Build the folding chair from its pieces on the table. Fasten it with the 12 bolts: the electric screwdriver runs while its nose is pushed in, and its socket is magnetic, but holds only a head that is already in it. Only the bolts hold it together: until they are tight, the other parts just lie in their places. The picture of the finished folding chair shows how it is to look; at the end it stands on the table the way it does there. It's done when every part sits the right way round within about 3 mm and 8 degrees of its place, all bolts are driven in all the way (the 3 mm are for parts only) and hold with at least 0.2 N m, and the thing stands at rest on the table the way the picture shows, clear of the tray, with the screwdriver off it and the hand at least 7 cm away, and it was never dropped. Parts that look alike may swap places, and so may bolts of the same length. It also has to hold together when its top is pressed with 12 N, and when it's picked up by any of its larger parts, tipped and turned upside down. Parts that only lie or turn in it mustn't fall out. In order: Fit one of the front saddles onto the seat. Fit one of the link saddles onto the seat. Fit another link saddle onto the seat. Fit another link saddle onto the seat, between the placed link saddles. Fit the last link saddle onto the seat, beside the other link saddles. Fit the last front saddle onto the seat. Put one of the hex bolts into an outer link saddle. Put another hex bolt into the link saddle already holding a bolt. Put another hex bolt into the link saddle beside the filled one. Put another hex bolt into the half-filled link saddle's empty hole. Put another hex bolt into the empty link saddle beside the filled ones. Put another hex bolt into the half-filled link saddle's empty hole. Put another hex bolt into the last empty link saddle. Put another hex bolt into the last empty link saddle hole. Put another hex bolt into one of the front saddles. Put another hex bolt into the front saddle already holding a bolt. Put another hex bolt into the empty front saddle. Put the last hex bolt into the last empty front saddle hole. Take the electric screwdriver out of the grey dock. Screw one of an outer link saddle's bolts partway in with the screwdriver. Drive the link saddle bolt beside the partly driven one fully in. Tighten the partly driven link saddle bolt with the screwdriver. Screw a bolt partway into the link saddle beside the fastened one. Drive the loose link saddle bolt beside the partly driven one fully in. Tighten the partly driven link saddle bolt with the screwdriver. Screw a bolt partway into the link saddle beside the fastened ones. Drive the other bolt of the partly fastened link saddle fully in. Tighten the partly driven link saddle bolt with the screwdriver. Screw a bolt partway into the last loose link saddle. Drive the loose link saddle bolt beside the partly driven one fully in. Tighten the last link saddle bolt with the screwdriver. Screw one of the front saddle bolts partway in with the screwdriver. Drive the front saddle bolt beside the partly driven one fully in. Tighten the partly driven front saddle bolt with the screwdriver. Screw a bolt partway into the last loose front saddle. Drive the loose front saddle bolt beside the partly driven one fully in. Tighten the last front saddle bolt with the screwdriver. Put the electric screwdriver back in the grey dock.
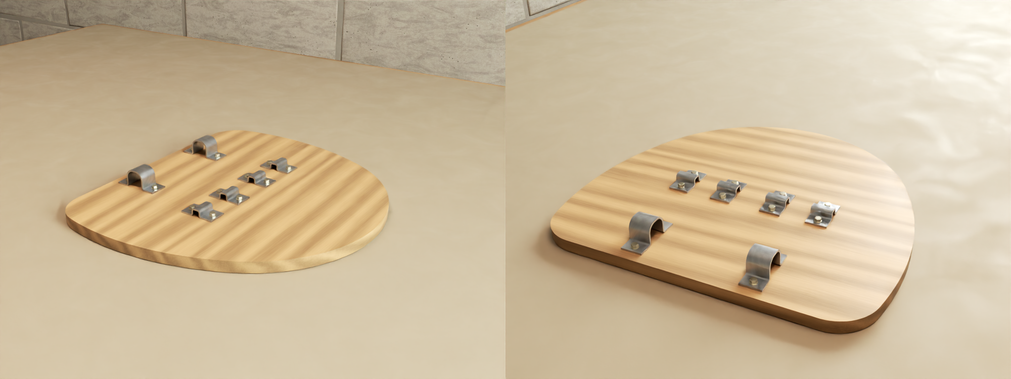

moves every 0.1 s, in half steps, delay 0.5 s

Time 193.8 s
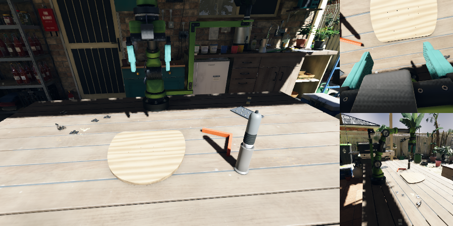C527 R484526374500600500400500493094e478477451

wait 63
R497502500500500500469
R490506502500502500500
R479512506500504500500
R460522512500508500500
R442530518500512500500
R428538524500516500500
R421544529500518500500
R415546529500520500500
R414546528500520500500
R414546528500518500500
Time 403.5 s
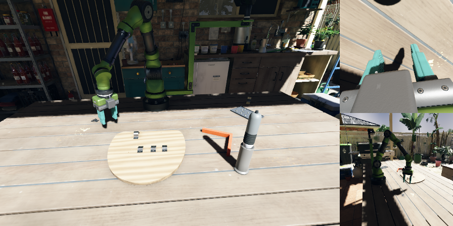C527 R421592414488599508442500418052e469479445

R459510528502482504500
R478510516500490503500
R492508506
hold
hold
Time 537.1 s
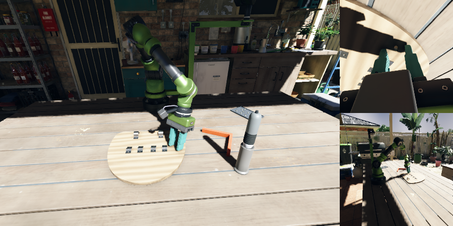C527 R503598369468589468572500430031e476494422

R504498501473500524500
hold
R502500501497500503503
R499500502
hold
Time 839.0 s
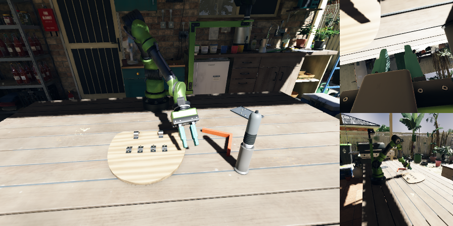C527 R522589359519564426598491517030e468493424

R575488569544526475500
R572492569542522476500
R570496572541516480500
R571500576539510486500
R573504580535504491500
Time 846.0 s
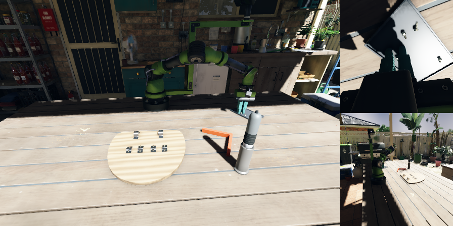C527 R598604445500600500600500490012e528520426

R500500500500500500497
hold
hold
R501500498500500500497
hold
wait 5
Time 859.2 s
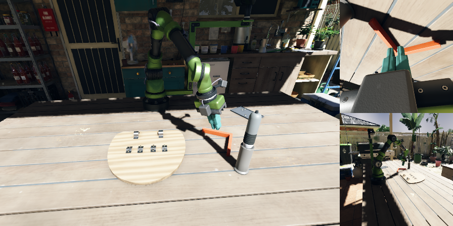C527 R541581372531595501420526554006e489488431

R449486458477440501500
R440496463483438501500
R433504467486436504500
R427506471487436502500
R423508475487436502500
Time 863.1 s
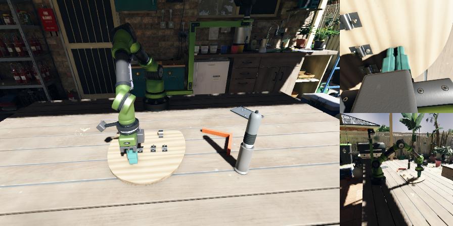C527 R465601353500600500507500400006e456502418

hold
hold
hold
hold
hold
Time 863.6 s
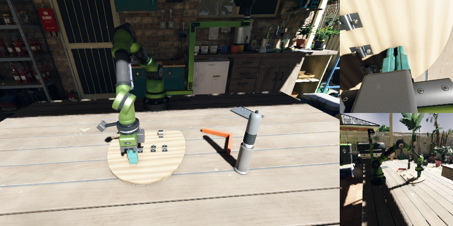C527 R466601353500600500507500400012e456502418

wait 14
R497498500500500503500
R494494500498500509503
R487490499497500527500
R480488498497498546500
R479490500497498561500
R483490501495498573497
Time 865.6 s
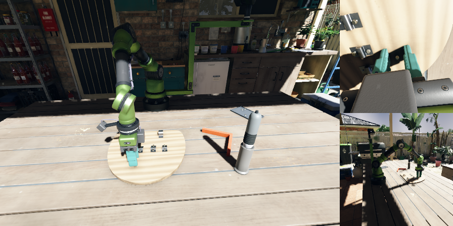C527 R465601353499600500507500400028e456502418

R493490499492498578500
R500490500494498580500
R506492500492498578500
R507494501492498573500
R506496500494498556500
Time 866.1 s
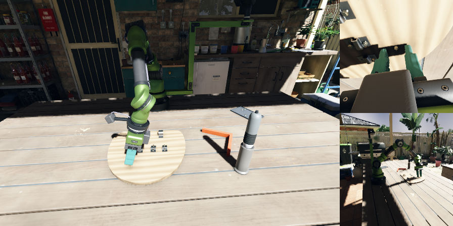C527 R461599353457590496508500400031e474500416

R504500498497498537500
R503502500498500520500
R502500501499500507503
hold
hold
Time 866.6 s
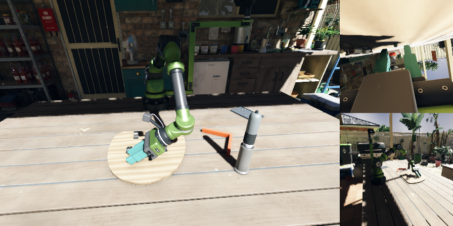C527 R462597353411545490510499401028e502514411

R500502500
R500502500501500498497
hold
R500500500500500500497
hold
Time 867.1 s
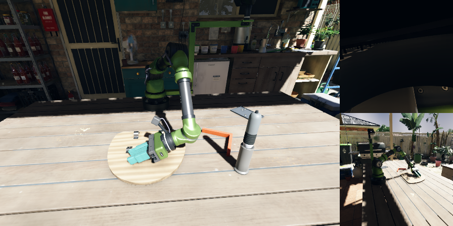C527 R462597353408537490511499401031e505518411

hold
hold
hold
hold
R500500500500500500503
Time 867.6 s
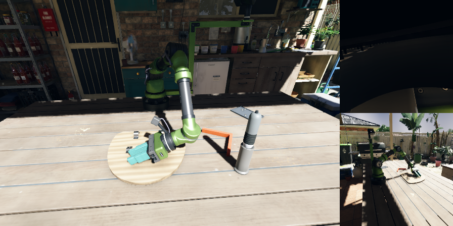C527 R462597353408537490511500401028e505518411

hold
hold
hold
R500500500500500500503
R500500500500500500497
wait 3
R500502500
R500504500
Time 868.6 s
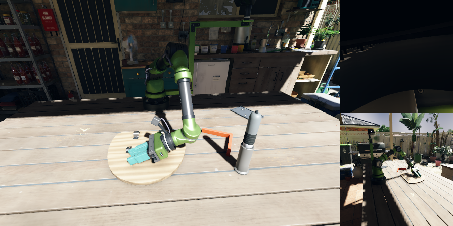C527 R462597353408537490511500401028e505518411

R500504500500500500503
R500504500
hold
hold
R500500500500500500497
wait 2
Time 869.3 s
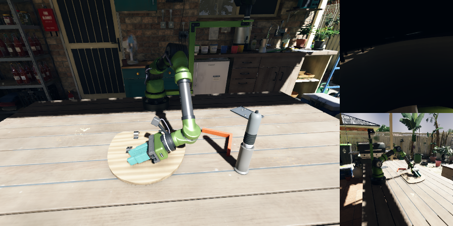C527 R462597353408537490511500401028e505519411

hold
hold
hold
hold
hold
R500500500500500500503
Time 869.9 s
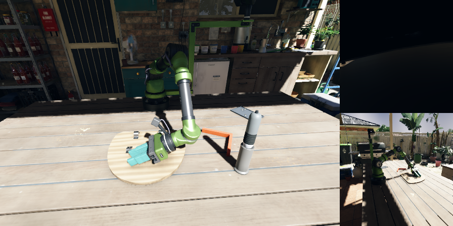C527 R462598353408537490511500401028e505519411

hold
R500500500500500500493
hold
R500500500500500500493
hold
R500500500500500500493
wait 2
R500500500500500500493
hold
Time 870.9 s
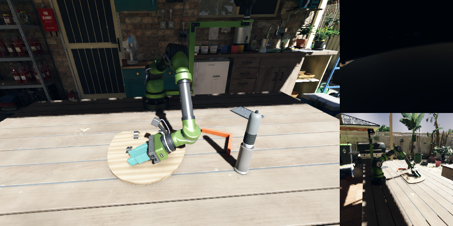C527 R462598353408537490511500401021e505519411

R500500500500500500494
hold
hold
R500500500500500500493
R500500500500500500496
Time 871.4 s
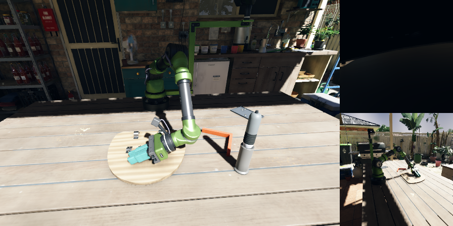C527 R462598353408537490511500401015e505519411

R500500500500500500497
hold
R500500500500500500496
R500500500500500500497
hold
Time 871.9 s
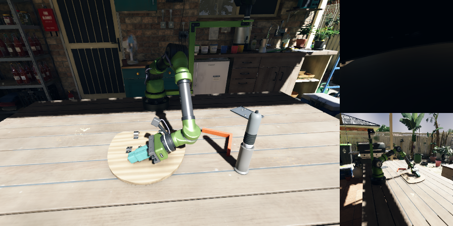C527 R462598353408537490511500401007e505519411

hold
hold
hold
hold
hold
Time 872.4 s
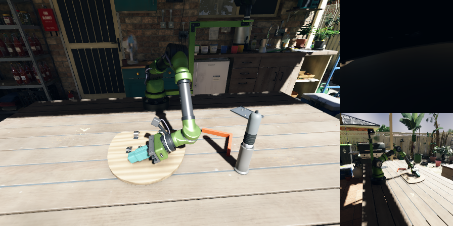C527 R462598353408537490511500401006e505519411

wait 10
R500498500501500498500
R501494498501500496500
R502490501501502490500
R499488504501508477500
R496484510502518467500
R494486516499534459500e436464500
R493492523497550452500
R492496527492560448500
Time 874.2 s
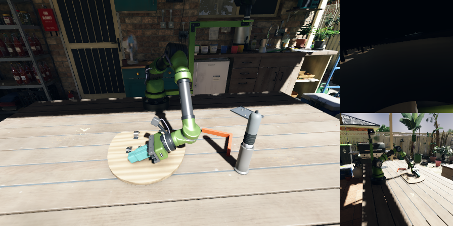C527 R462597353409541491510500401006e504517411

R493500529485564447500
R493502529477566450500
R495502530473566455500
R494502532469566457500
R492502533465568461500
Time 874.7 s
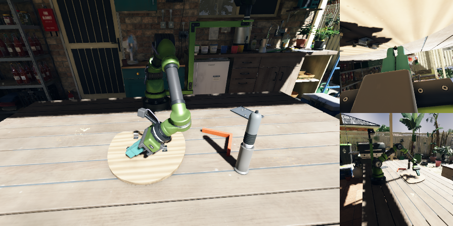C527 R461594358433573517475500403006e488508411

R492502533464572471500
R495502533465572480500
R494504532468570485500
R493506529474564490500
R496510520481548497500
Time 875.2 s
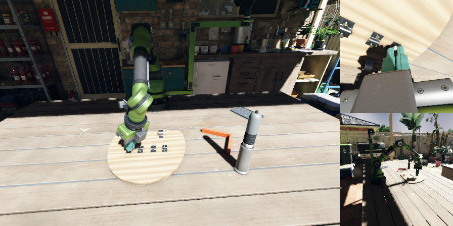C527 R459594365479595522427499431006e468496420

R498512511489530498500
R499512504496514499500
R500508500
hold
R500502500
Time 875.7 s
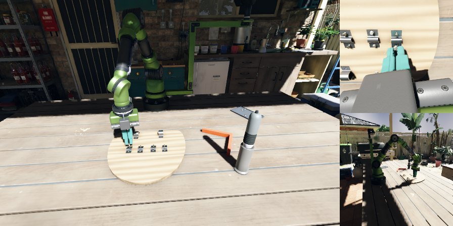C527 R457596374500600498401500487006e465486433

hold
hold
hold
hold
hold
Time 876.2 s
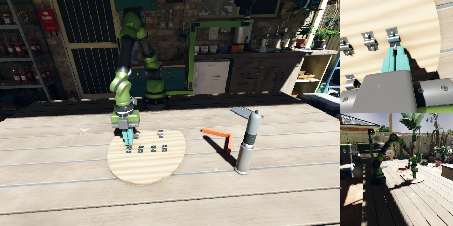C527 R457598374500600495400500496006e465486433

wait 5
R502502501
R503506503
R502508501
R500508500
hold
R500504500
R501502498
hold
hold
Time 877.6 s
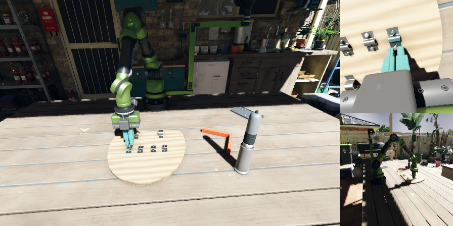C527 R457599375500600495400500496006e465487432

R501502498
hold
R500502497
hold
hold
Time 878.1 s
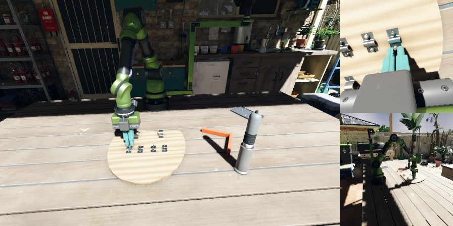C527 R458599374500600495400500496006e465487432

R500502500
R503502500
R502502501
R500502503
hold
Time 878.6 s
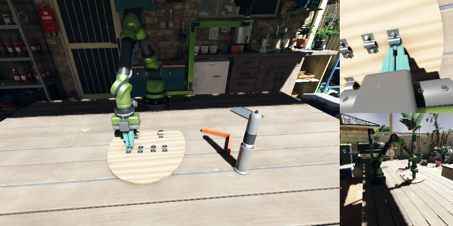C527 R458600374500600495400500496006e465487432

R499504502
R497504500
R497504500
R498504499
R498502499
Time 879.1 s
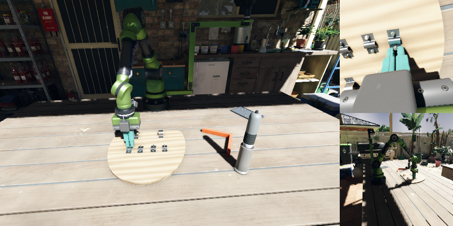C527 R458600374500600495400500496006e465487432

R501502498
hold
hold
R503502500
hold
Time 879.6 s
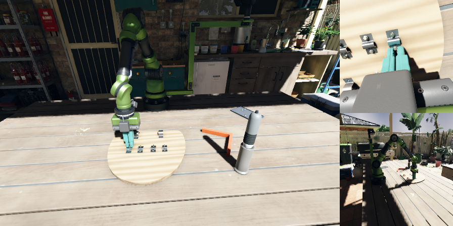C527 R457600374500600495400500496006e464488431

R502502501
hold
hold
hold
hold
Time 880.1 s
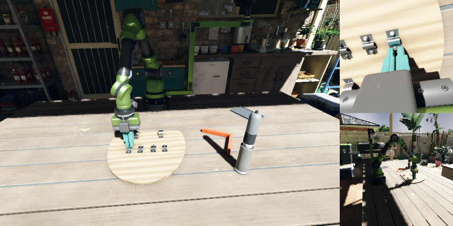C527 R457601374500600495400500497006e465488431

R502502501500500500500
hold
Re511500496
R502502501500500500520
R502500501
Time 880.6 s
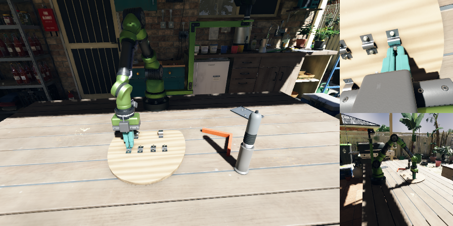C527 R457601374500600494400500496006e465488431

hold
R502500501501500498500
hold
hold
hold
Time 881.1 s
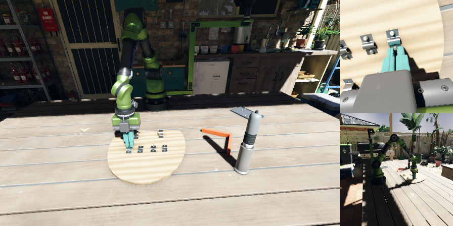C527 R457601374499600494400499497006e466487431

hold
hold
hold
hold
hold
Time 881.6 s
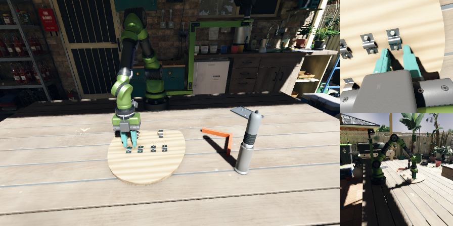C527 R458601374500600494400500497026e466487431

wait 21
R500498500
R500494500
R500484500
R500476500
R507472504500496500500
R520470510500488500500
R542474519500476500504
R563482526500464500500
R580492533503454500500
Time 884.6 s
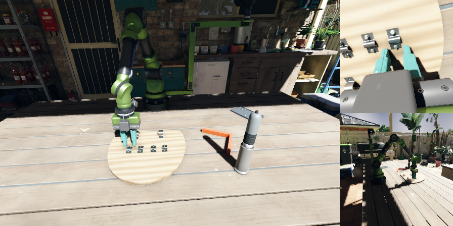C527 R458597374500600494400500497026e466486433

R592500541503448500500
R596504545502444501500
R598502543500444500500
R599500542501444498500
R598500543502444501500
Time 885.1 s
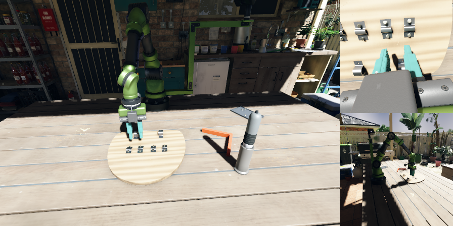C527 R468592379501600494403500476030e470482440

R598500543502444501500
R598502543501444498500
R598502543501446498500
R595500546502446501500
R595500546502444501500
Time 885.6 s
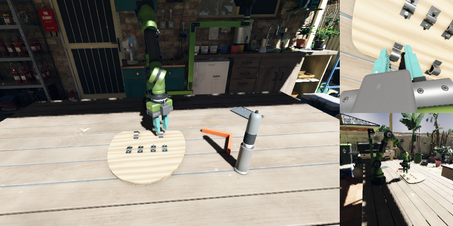C527 R494592390503600496428500431030e477479445

R598500543500444500500
R598500543500444500500
R595498544500444500500
R596496545500444500500
R596498545500446500500
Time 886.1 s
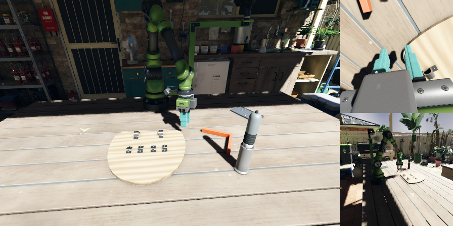C527 R523592404503600499477500403030e484480444

R598500546500446500500
R598498546500444500500
R599498545500444500500
R598500541500444500500
R596500539500444500500
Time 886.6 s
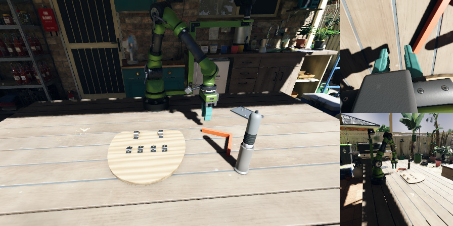C527 R546592414502600500524500403030e494483440

R596500539500446500500
R595502541498446499500
R595504544498446499500
R586508538498452499500
R570514530498460499500
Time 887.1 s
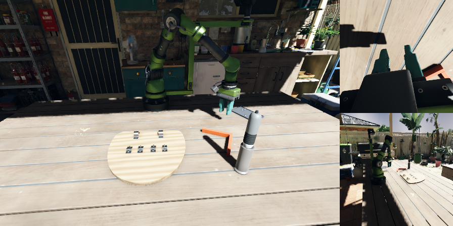C527 R572592426501600501569500428030e510492436

R548522518498472499500
R528530511500484500500
R512528505
R503520500
R498510499
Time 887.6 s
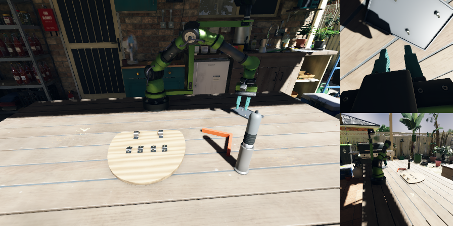C527 R598593438500600500596500471030e527505438

hold
hold
R500500500
R500500500500498500500
hold
